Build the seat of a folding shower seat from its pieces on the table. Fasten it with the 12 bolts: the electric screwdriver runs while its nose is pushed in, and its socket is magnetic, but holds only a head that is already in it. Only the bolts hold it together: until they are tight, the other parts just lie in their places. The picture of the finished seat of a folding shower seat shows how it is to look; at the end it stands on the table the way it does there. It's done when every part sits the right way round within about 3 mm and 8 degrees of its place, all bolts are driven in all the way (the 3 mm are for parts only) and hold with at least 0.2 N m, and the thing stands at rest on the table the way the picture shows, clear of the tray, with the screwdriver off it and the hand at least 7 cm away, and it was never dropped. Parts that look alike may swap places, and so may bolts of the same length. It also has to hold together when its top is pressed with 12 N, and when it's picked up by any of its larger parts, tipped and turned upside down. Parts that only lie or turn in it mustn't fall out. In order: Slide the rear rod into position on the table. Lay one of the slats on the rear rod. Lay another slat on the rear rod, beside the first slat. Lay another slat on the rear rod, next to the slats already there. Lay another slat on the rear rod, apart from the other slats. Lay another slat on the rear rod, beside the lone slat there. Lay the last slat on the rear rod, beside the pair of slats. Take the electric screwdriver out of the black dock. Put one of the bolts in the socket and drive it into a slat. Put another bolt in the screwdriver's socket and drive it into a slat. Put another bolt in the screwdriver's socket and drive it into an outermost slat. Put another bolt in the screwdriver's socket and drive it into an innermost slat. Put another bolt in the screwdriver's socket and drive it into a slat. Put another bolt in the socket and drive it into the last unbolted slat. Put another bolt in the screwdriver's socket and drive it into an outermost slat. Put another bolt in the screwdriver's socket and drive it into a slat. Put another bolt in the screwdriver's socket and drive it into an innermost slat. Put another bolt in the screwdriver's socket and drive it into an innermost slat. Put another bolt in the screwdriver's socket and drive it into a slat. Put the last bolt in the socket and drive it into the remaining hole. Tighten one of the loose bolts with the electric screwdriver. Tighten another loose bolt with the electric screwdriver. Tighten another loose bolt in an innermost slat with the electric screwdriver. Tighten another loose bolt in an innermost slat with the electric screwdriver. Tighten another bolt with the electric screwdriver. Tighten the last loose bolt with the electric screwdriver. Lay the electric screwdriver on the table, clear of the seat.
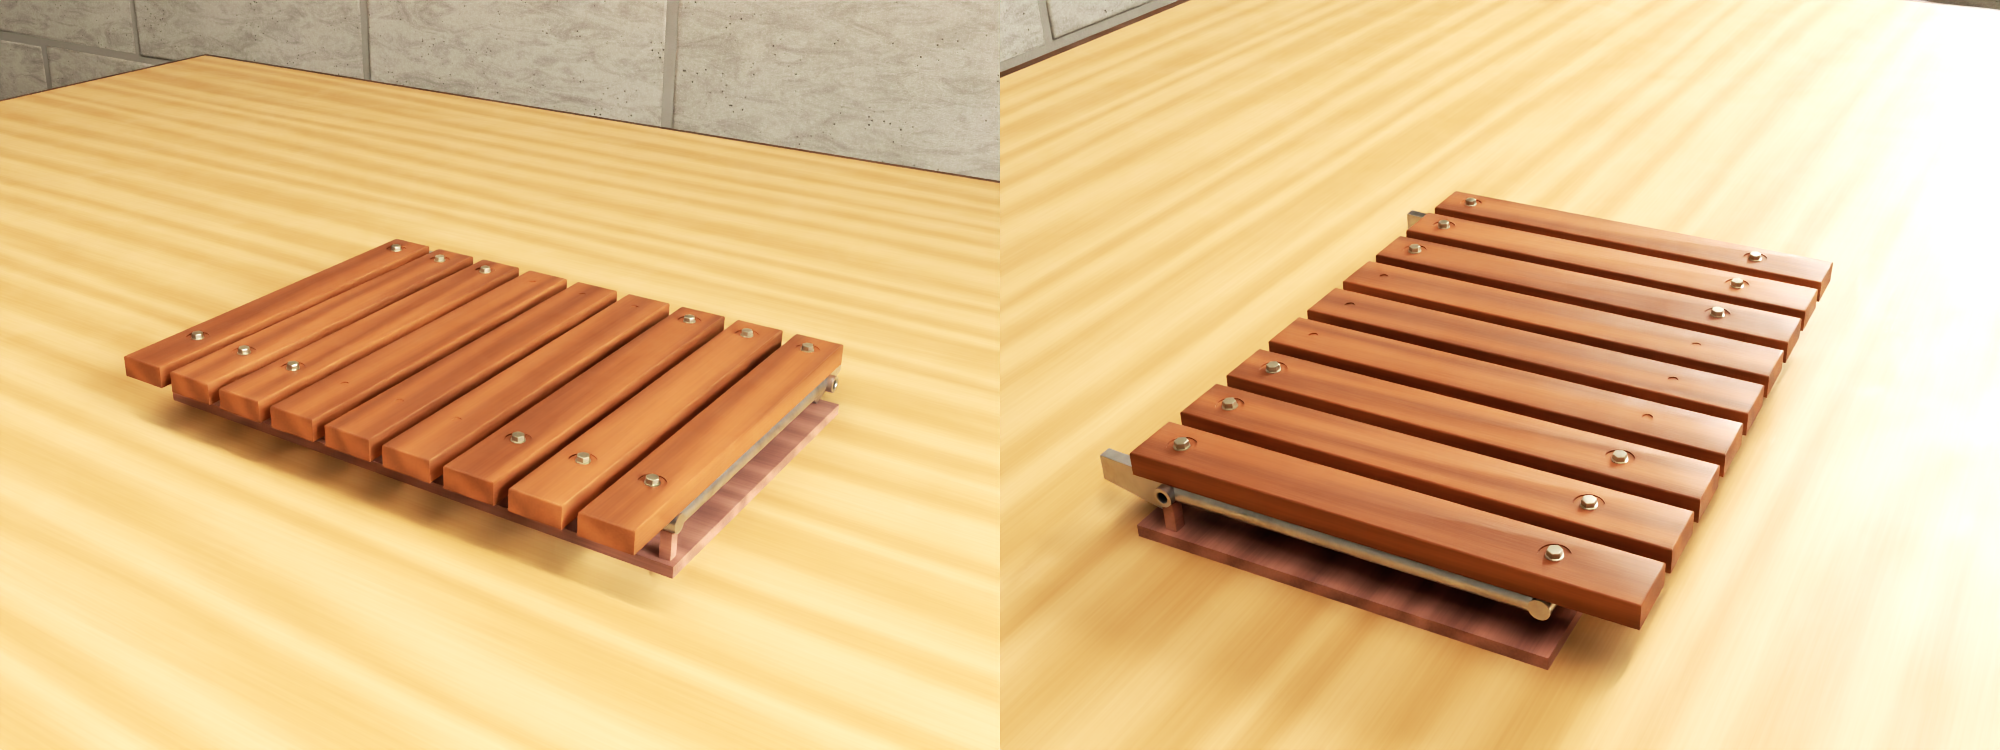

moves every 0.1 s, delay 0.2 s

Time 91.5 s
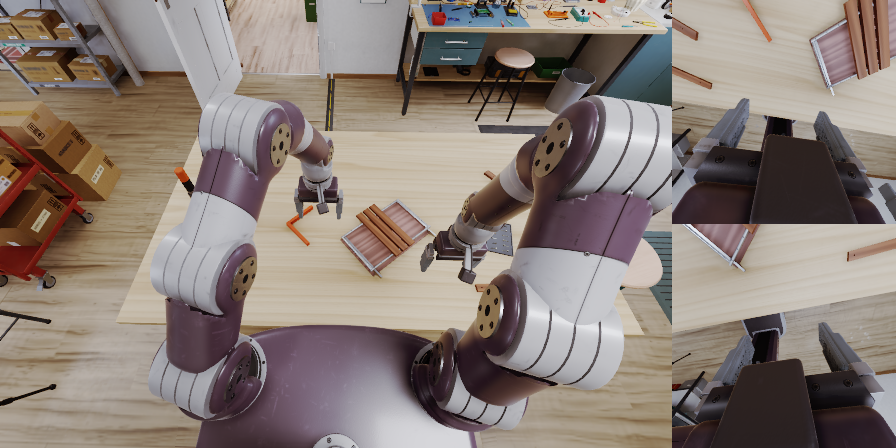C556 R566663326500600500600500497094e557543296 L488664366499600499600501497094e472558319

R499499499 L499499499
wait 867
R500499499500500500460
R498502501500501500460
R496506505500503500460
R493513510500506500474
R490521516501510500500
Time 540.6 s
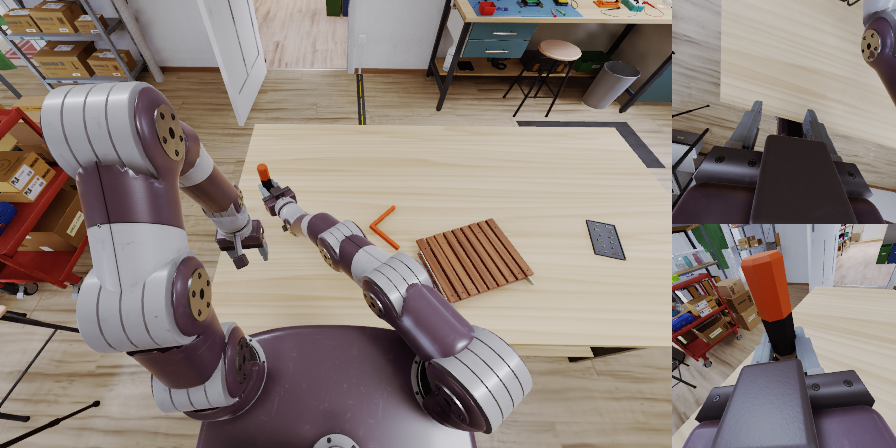C556 R440684413443518580582500557032e503629322 L446665333500600499599500511060e449545302

R501468500 L502476499
R501463500 L502474500
R501460500 L501474500
R500458500 L501474499
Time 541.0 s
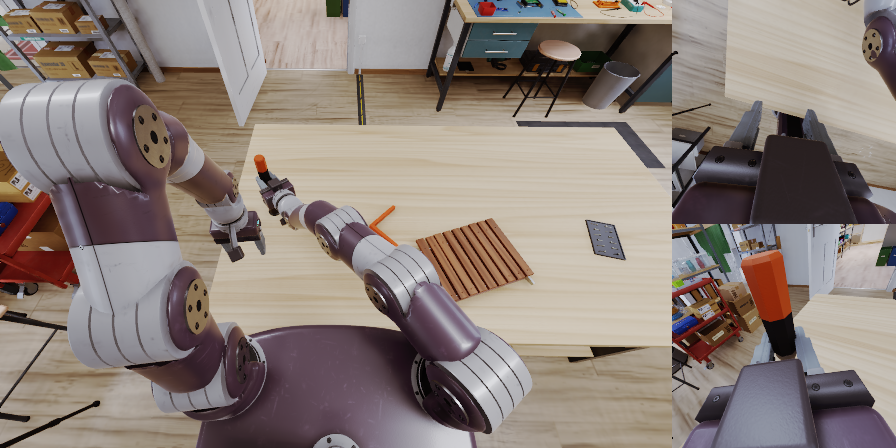C556 R440672413443518580582501557032e503616324 L446654334500600499599500511060e450540294

R501459499 L501474499
R505464495 L501476499
R509471491 L501479499
R516482485500501501500 L501484499
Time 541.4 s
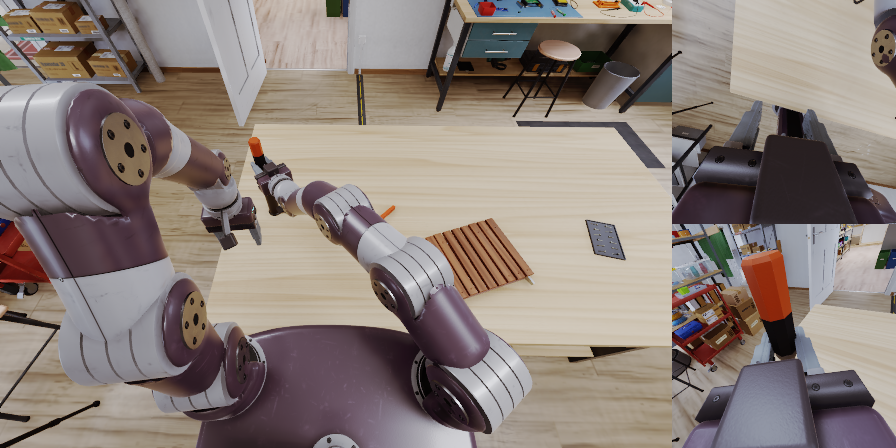C556 R440658413443518580582501557032e503603323 L446644334500600499599500511060e451536287

R522492479 L501488500
R526502473501502500500 L502493499
R530509469501502500500 L503497499500501500500
R532511468500502500500 L507499502500505500500
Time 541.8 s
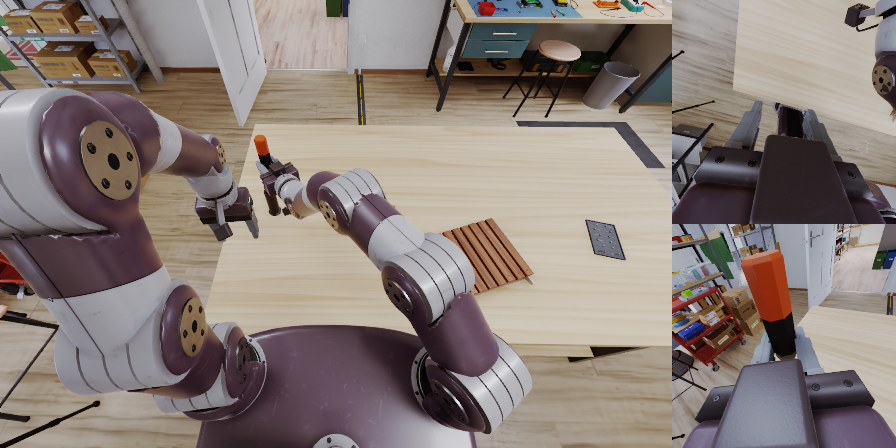C556 R449653403445518582583501556032e506589320 L446638334500600499599500511060e451534282

R534511468500502500500 L513500506500510500500
R534512467501502500500 L521500510500516500500
R533512467501502501500 L529500515500522500500
R533511467500502501500e505500500 L535501518500527500500
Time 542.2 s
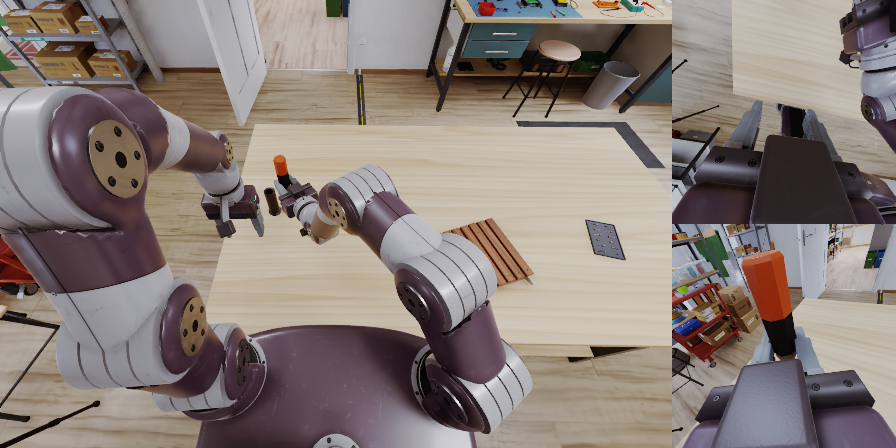C556 R464659388447518583584500553032e510585317 L451638337500600499600500496060e452535285

R533511466500502500500 L540501518501530500500e513506518
R532512466 L543501519501531499500
R531513466501502500500 L544500520500530499500
R528510470 L543499522501529499500
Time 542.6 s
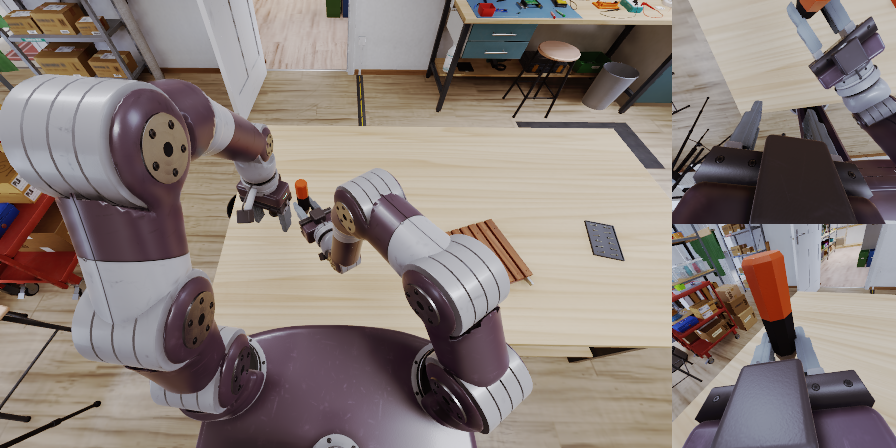C556 R477664375449519584586501551032e512585316 L465640344499600498591500459060e457536291

R524509476 L541500522501528499500
R517506483500501500500 L537500519500524499500
R511504489 L531500515500519499500
R505501494 L521499510501514499500
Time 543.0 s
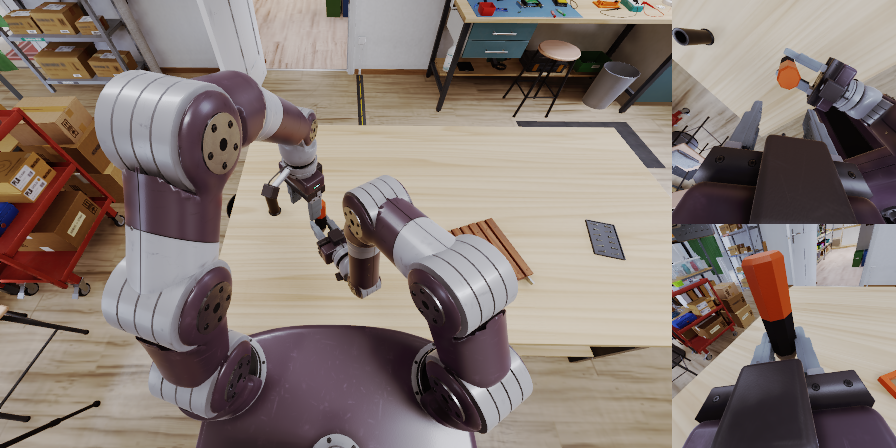C556 R488669363451518585587500550032e515589315 L483639354499600498565499424060e464542300

R501499497 L513499505501509499500
L507500502
L502500500501501500500
hold
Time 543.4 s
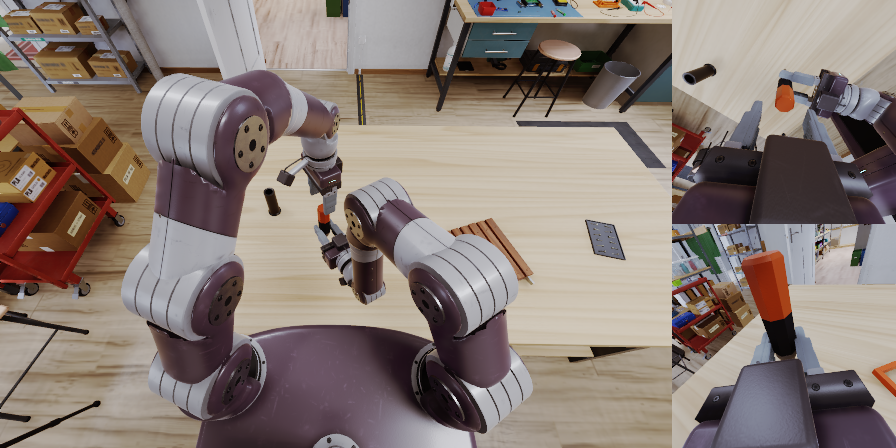C556 R490670361451518586587500549032e516590315 L492640359499600498550499413060e470545304

hold
hold
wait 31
L500501499500498500500
L500505499500496499495
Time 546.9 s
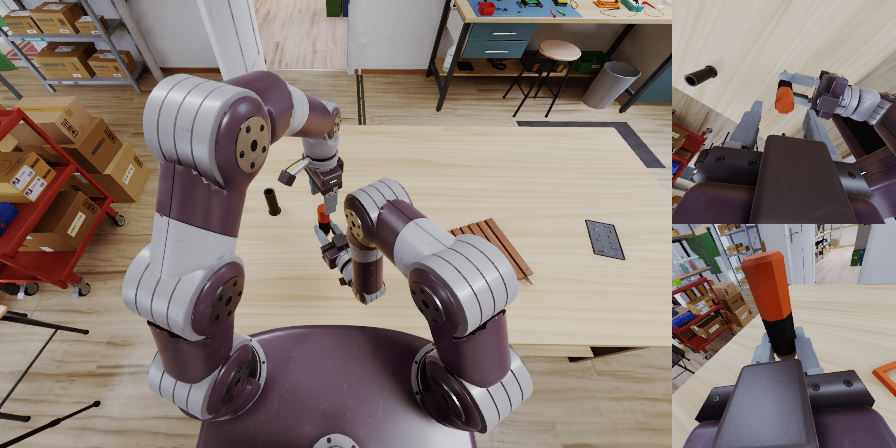C556 R490670361451518586587500549032e516590315 L492640359499600499550500413060e470545304

L500511499500495499500
L500517498501495499495
L500521498501496499500
L500523498500498500495
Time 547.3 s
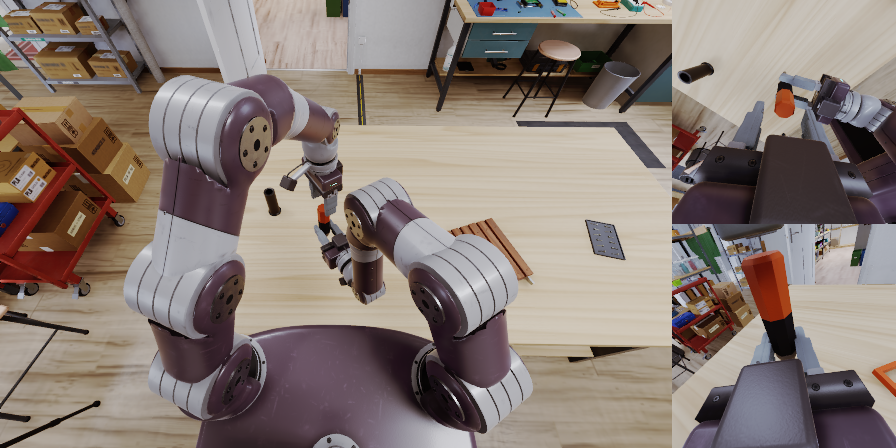C556 R490670361451518586587500549032e516590315 L492645359500600499555499417050e470547306

L500523498
L501522499501500500497
L501519499
L500515499
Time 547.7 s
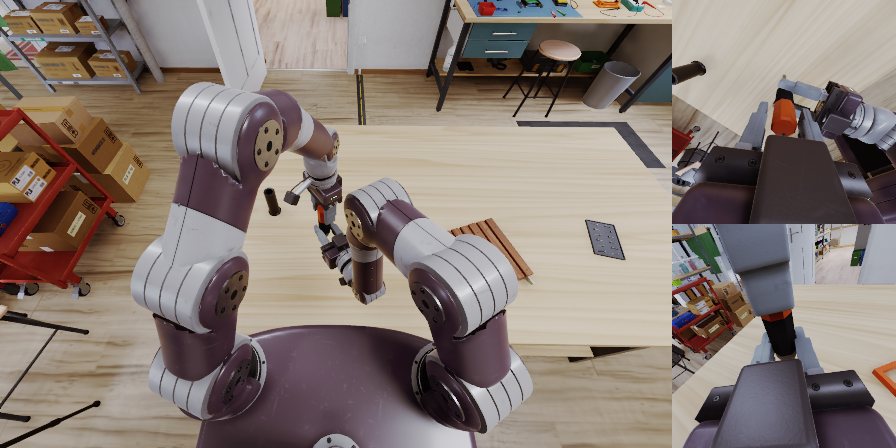C556 R490670361451518586587500549032e516590315 L492655358500600499557499418042e472551310

L500511500
L500510499
L500507498
L500504499
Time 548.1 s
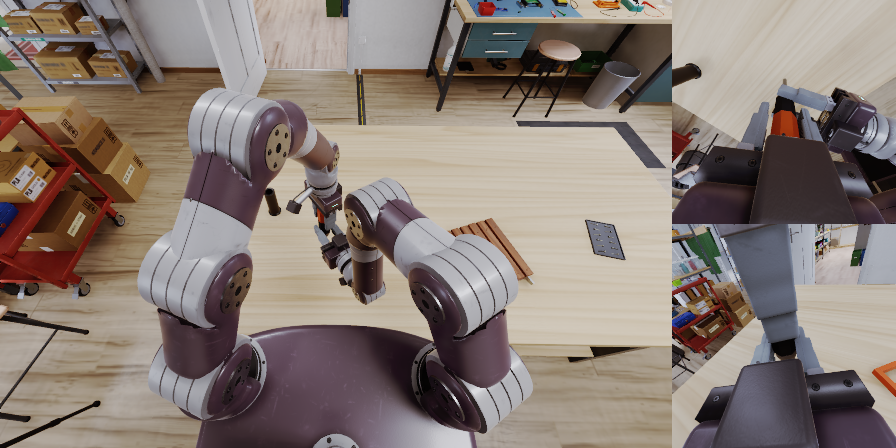C556 R490670361451518586587500549032e516590315 L492661359500600500557499418042e473554313

hold
hold
hold
hold
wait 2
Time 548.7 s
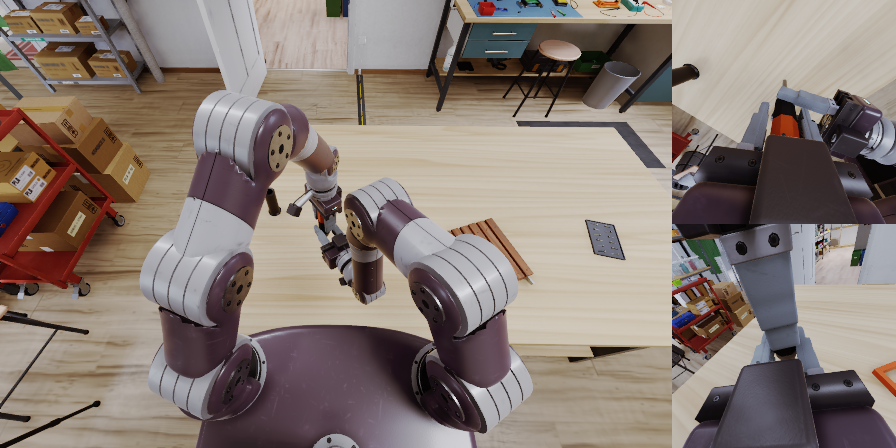C556 R490670361451518586587500549032e516590315 L492663359500600500557499418042e473555314

L500499499500500500460
L500499499500500500460
L500499498500500500462
L500499499
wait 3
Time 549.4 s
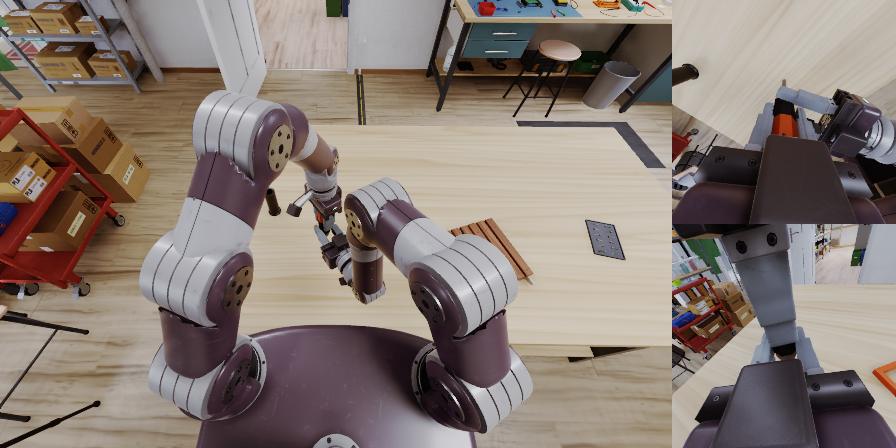C556 R490670361451518585587500550032e516590315 L492663358501600499557499418031e473555314

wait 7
R500499498501501500524
hold
hold
hold
hold
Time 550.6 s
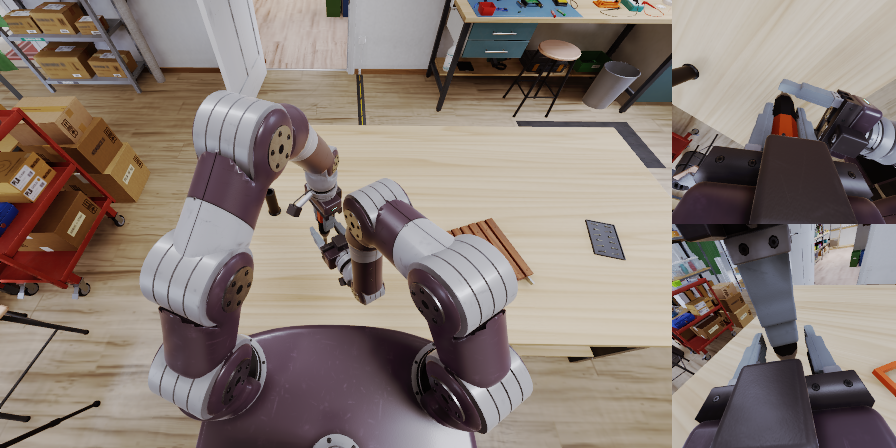C556 R490670361452518586587500549056e515591315 L492663359500600499557499418031e473555314

hold
R501499499
R502499497
R503498494
R507497490
R511496486499500500460
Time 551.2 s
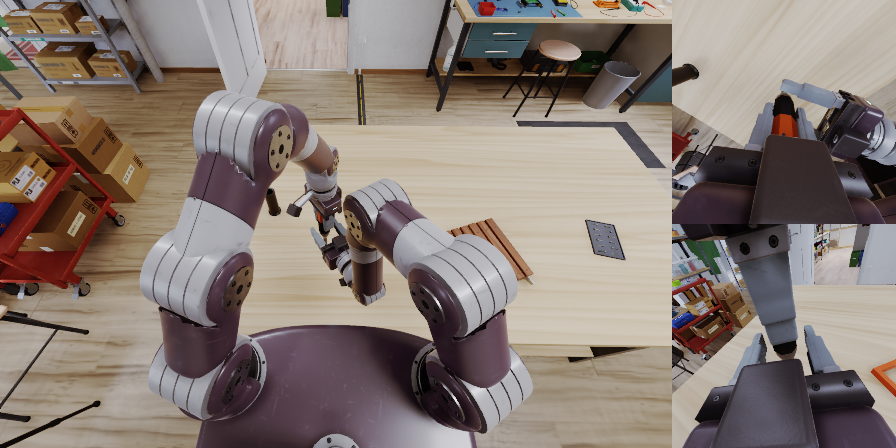C556 R490669360452518586587500549056e515591315 L492663359500600499557499418031e473555314

R518496487497502499460
R525497490494505497468e510487503
R535500497490509495500 Le500500501
R539503505486510494500
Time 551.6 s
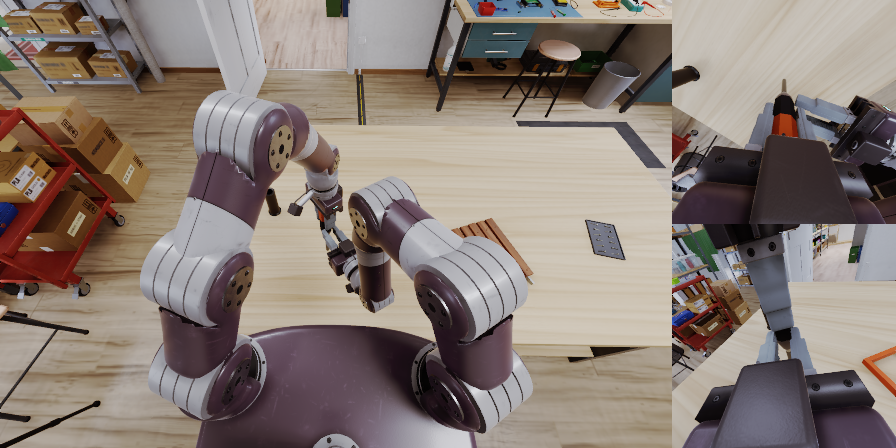C556 R496669355454522586588500547016e517589314 L492663359501600500557499418031e473555314

R544504506482512493500 L500497498
R547502505479513492500 L501491499
R549501500477514493500 L500488498
R549498495475514493500 L499482499
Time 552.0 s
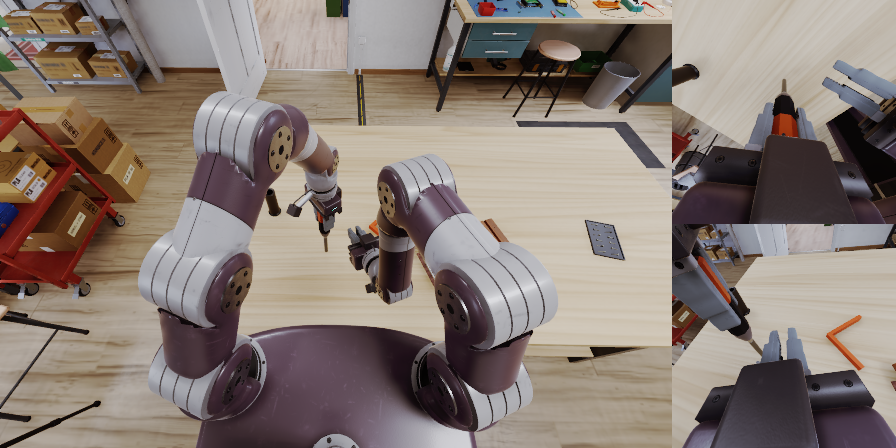C556 R517670357474550583595501530013e530573315 L492663358501600500557499418031e473555313

R547494490474514494500 L499478499
R546491484473514495500 L500475499
R542487479472513497500 L500473499499500501500
R537482475472512498500 L500473500
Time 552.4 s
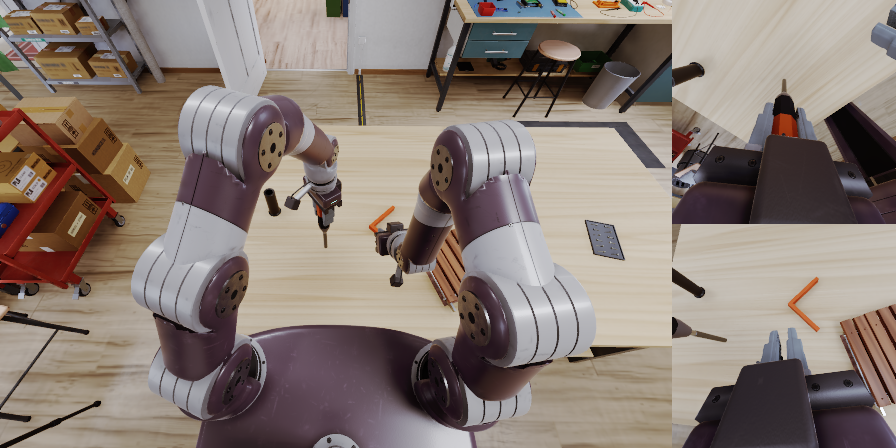C556 R538669353493579561600501509013e542554307 L491654359501600500557499418031e471551310

R531478472472511499500 L500476500
R525474471473510500500 L500479500
R521473473476508501500 L499484500
R518475477480506501500 L499489499
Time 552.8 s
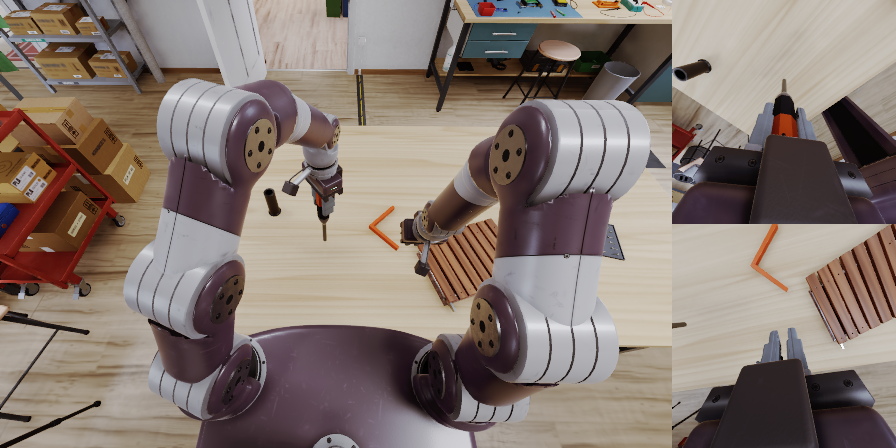C556 R551659341501597525600501493013e549542294 L491644359500600499557499418031e470547306

R511481483485504500500 L500493499
R506487489490503500500
R503493493494502500500
L499499499
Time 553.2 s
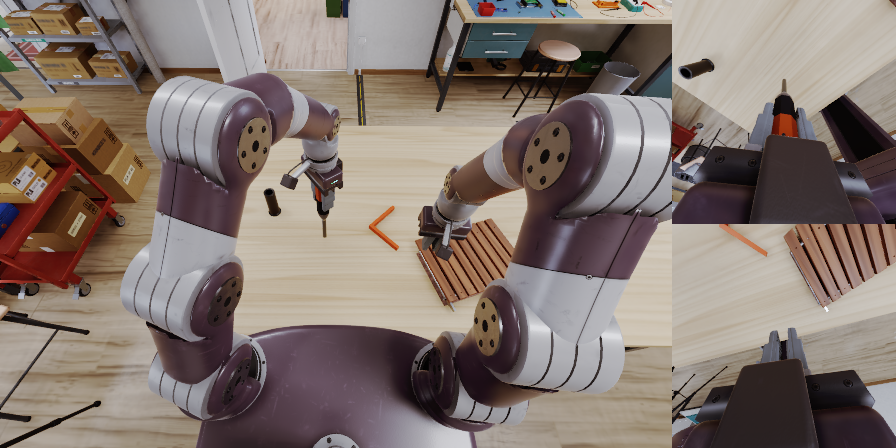C556 R556651334500600502599501486013e551538290 L491641359499600499557499418031e469546305

hold
hold
hold
hold
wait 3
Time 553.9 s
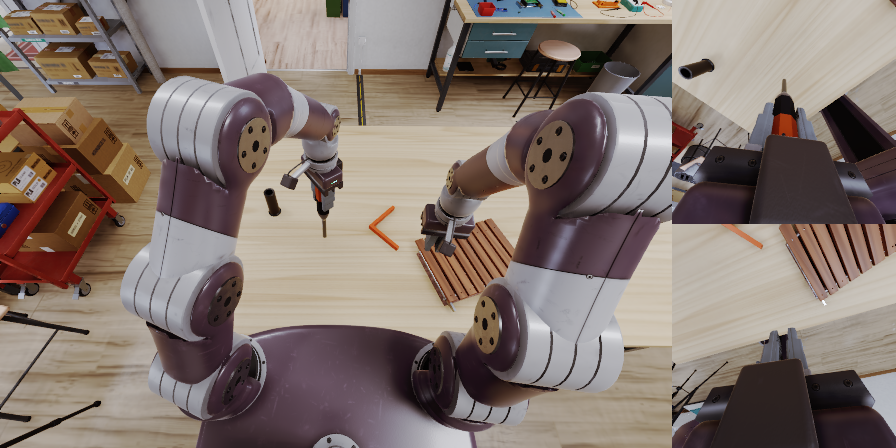C556 R557650333500600500599500485013e551538290 L491641359500600499557499418031e469546305

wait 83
B500498500
B500492500
B500484500
B500475500
B500467500
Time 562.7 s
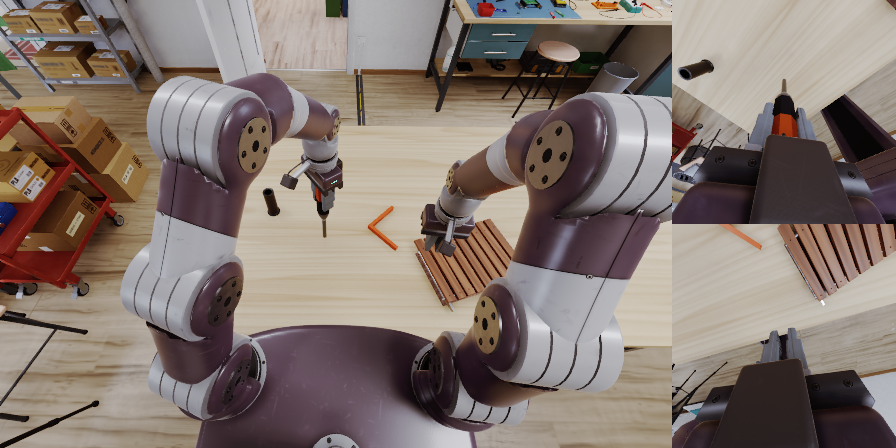C556 R557650333500600500599500485013e552538290 L492641359500600499557499418031e471546305

B501459499
B501452499
B500447500
B500442500
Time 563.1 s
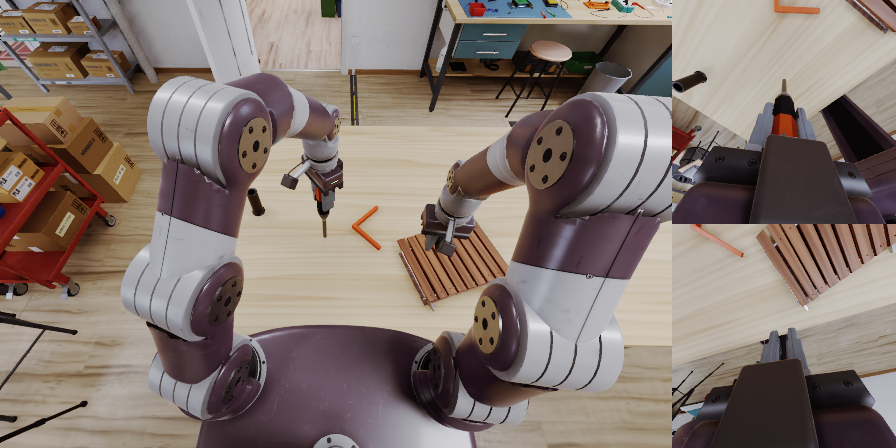C556 R557650333500600500599500485013e552538290 L492641359500600499557499418031e470546305

B501437499
B501434499
B500433499
B500432500
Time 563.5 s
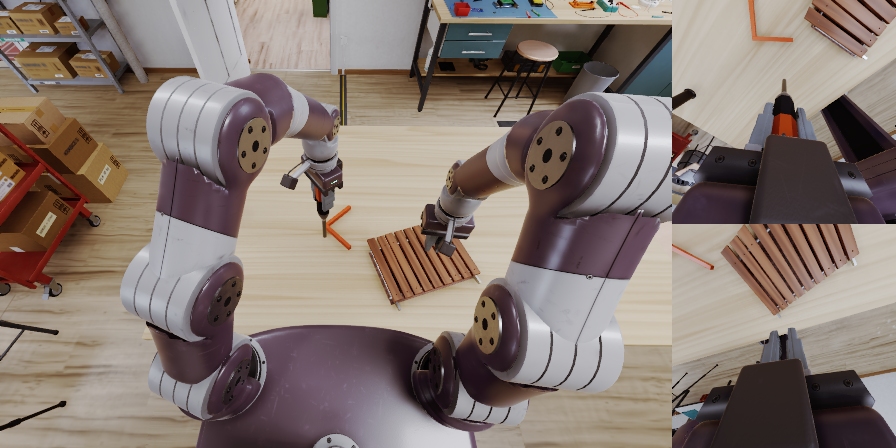C556 R557650333500600500599500485013e551538290 L492641359500600499557499418031e470546305

B501432500
B501433499
B501436499
B501440500
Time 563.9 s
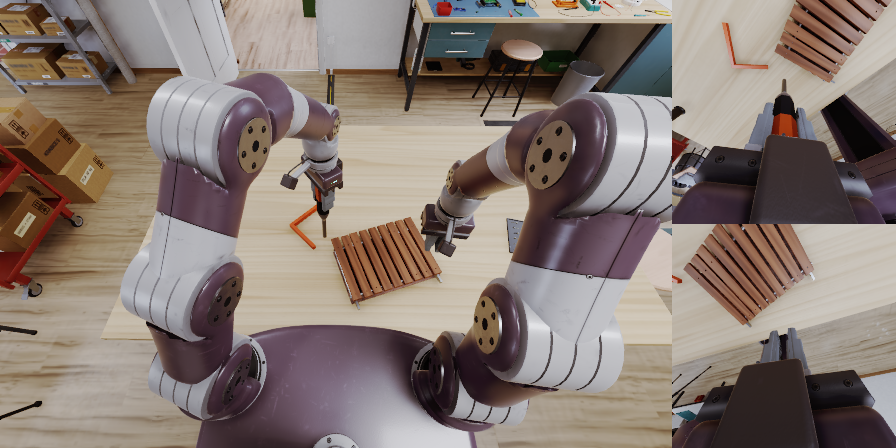C556 R557650333500600500599500485013e551538290 L491641359500600499557499418031e469546305

B500444500
B500449499
B500456499
B500464500
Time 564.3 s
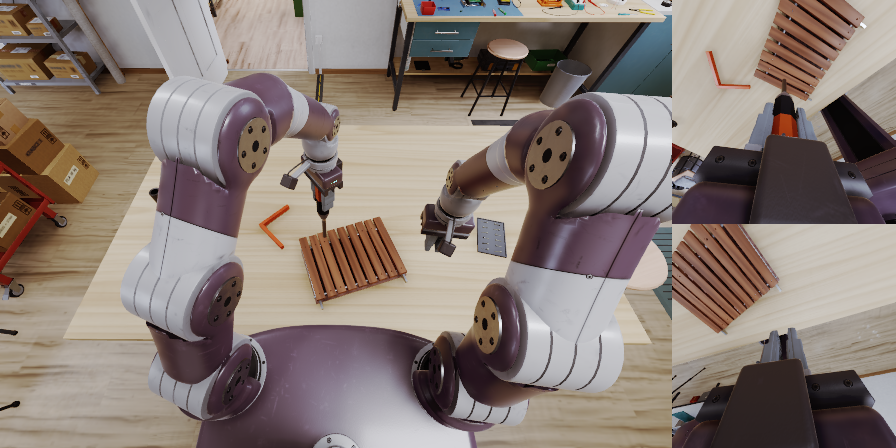C556 R556651333500600500599500485013e550538290 L491641359499600499557499418031e468546305

B500472500
B501479500
B501488500
hold
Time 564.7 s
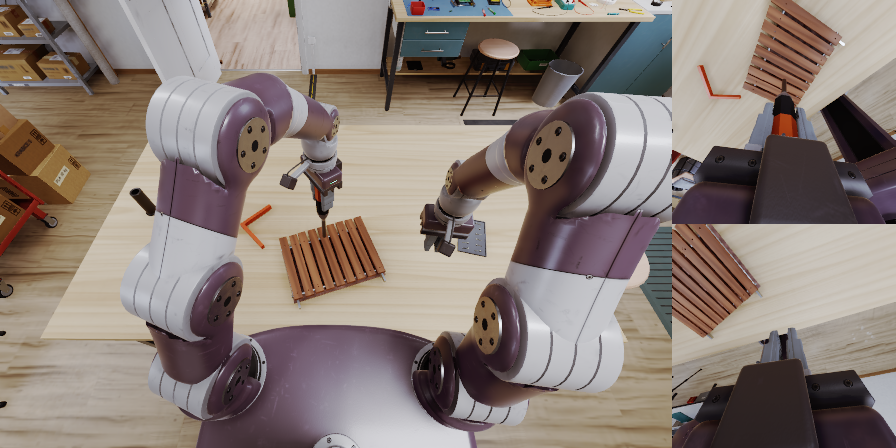C556 R556651333500600500599500485013e550538290 L491641359499600499557499418031e468546305

hold
hold
hold
hold
